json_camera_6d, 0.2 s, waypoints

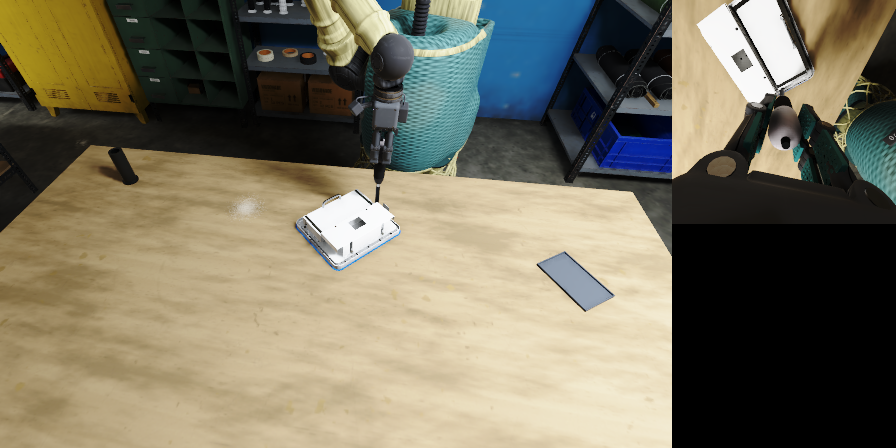R 112 -180 905, -1 68 74, 14 -73 67, 33. Base. Camera 750, -1 -68 -73
{"arm": {"position": [0.112, -0.180, 0.905], "rotation": [-0.990, -0.108, 0.091, 0.141, -0.727, 0.672], "gripper": 0.033}, "base": [0.000, 0.000, 0.000]}

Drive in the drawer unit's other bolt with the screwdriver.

{"arm": {"position": [0.112, -0.179, 0.907], "rotation": [-0.990, -0.107, 0.092, 0.141, -0.727, 0.672], "gripper": 0.023}, "base": [0.000, 0.000, 0.000]}
